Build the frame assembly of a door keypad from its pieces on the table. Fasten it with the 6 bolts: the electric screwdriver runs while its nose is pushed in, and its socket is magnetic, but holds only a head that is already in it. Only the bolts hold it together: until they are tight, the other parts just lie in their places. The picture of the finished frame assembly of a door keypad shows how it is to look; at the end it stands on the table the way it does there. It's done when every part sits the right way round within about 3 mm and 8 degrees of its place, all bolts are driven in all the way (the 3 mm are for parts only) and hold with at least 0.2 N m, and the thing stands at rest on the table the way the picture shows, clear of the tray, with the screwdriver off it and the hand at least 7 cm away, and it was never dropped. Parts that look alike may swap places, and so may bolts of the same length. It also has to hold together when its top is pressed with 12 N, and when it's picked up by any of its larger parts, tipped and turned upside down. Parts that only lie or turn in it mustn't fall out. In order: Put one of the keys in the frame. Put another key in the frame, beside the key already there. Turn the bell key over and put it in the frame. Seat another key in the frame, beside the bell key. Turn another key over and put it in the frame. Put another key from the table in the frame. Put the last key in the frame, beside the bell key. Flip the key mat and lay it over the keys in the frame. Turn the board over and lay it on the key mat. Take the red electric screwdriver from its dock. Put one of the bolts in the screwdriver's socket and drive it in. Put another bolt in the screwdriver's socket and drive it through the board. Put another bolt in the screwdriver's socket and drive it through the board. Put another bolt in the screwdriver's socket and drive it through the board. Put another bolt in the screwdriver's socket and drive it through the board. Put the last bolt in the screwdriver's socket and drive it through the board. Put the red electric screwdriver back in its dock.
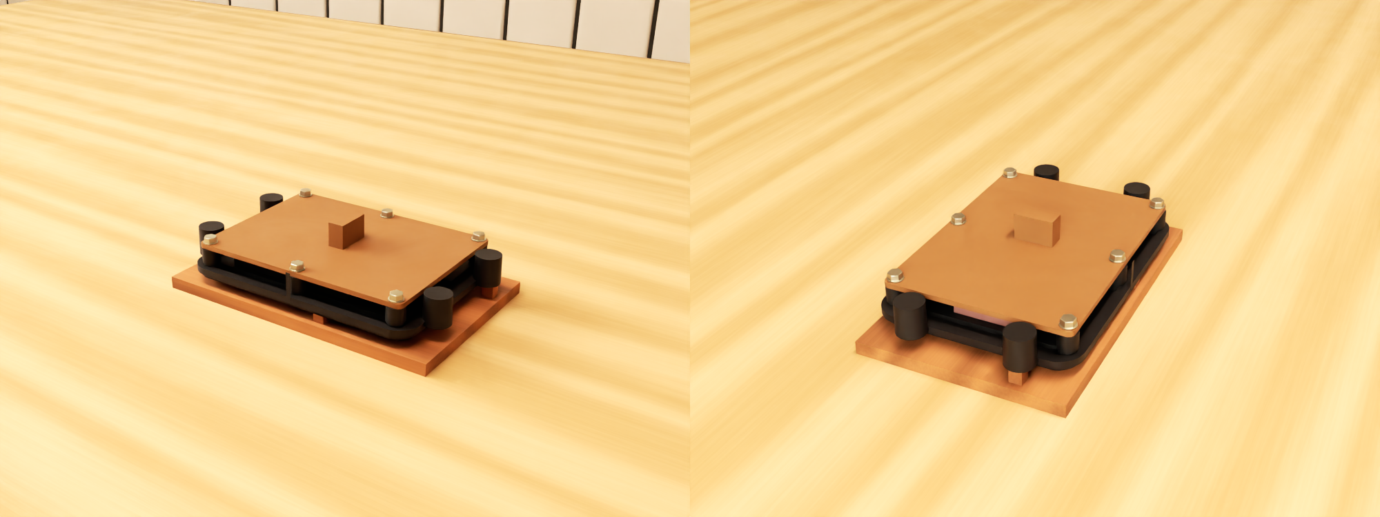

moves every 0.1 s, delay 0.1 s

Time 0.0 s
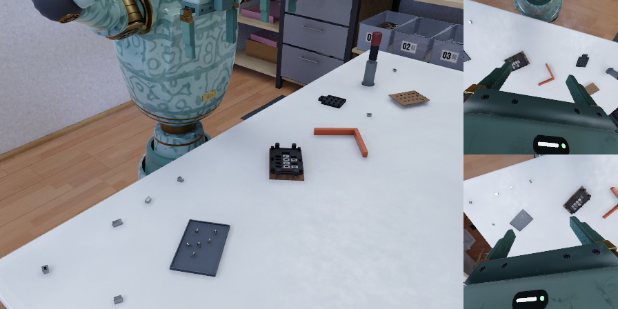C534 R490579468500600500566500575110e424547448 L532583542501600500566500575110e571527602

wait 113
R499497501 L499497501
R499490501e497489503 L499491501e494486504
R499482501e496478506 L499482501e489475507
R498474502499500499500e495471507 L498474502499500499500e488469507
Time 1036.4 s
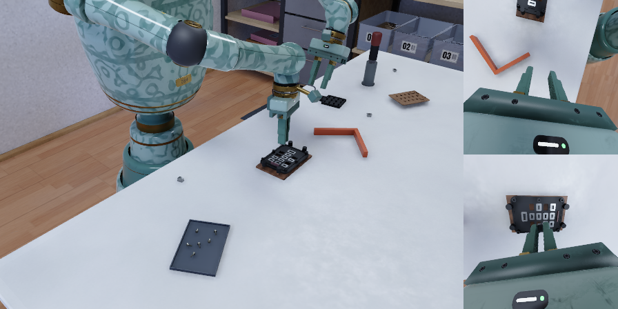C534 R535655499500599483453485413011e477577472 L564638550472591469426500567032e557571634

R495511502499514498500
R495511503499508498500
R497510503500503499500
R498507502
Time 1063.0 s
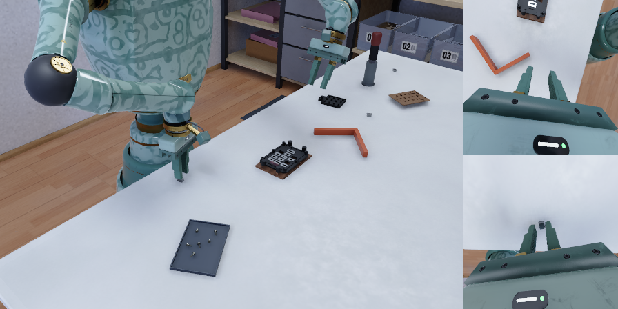C534 R468666476500600500453500412019e419581432 L564638550472591469426500567032e557571634

R498507500
R500505500500501500500
hold
R500500500
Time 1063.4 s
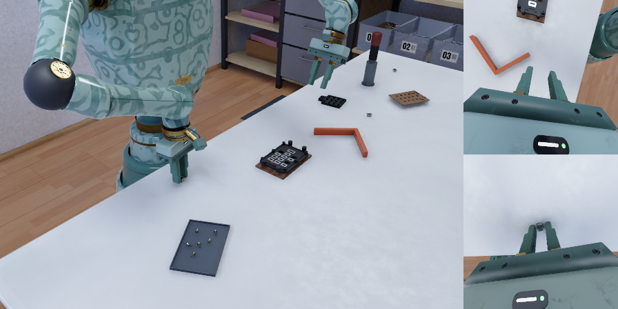C534 R468669476500600500448500414019e418583433 L564638550472591469426500567032e557571634

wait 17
R500500500500500499493
hold
R499500500500500500500
hold
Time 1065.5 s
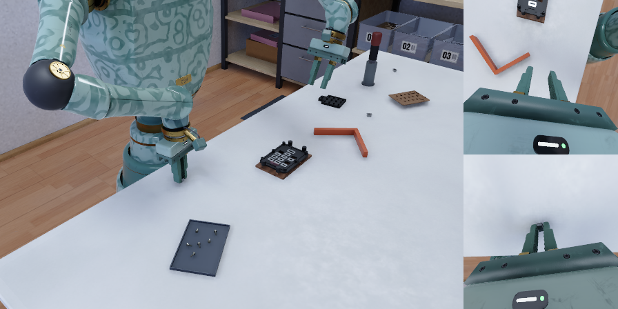C534 R468669476501600500448500414012e417583433 L564638550472591469426500567032e557571634

R500499500500500500497
hold
R500500501500500500497
hold
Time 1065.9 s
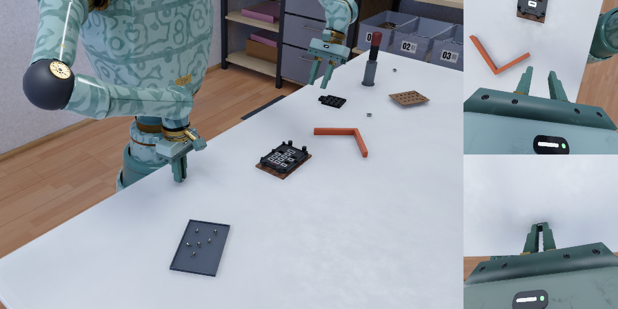C534 R468669476501600500448500414009e417583433 L564638550472591469426500567032e557571634

R499498500 L499499499499500500496
R499493500 L496499495497500502500
R500487500 L492498490494500506500
R502479501501499499500 L486498481489500510500
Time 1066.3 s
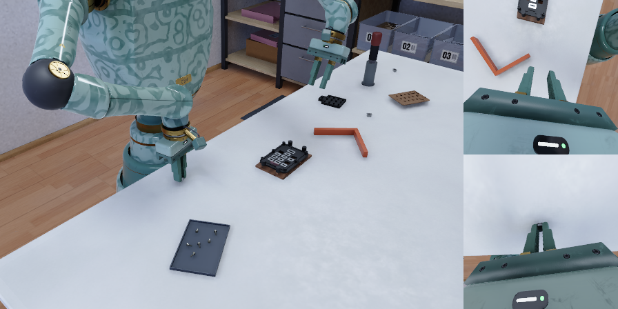C534 R467668476500600500448500414009e417583433 L563638549471590467426500567028e557572634

R505473502503496497500 L479497472484500514500
R511471503506492494500 L472496464480500518500
R517473505509488490500 L469495460477500520500
R522479507512484486500e484490497 L469495459475500521500
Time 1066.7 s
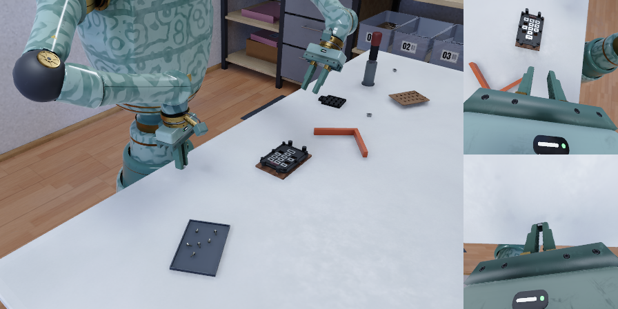C534 R470657477505600504454506412009e414578431 L555637538454574450426499567028e557577632

R524484509514481482500 L470495459475499521500
R527486510515479479500 L470495458475499521500
R529487509514479477500 L469495459476499521500
R530487508512481475500 L470496461479500518500
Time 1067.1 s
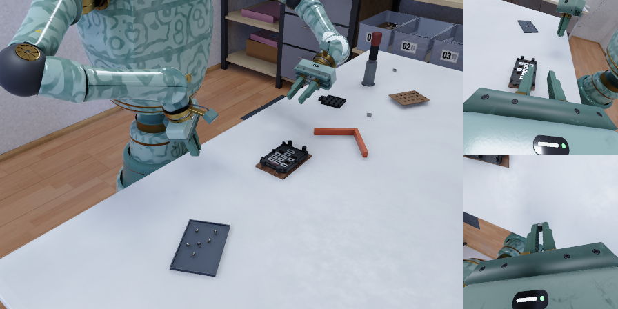C534 R480649480525593527484532407009e408575430 L542635521437535430426500567028e554592624

R529488509511482474500 L473497465484500514500
R529487509510483472500 L477498472489499509500
R529487509509484471500 L483499479494499505500
R530488509508486470500 L489500486
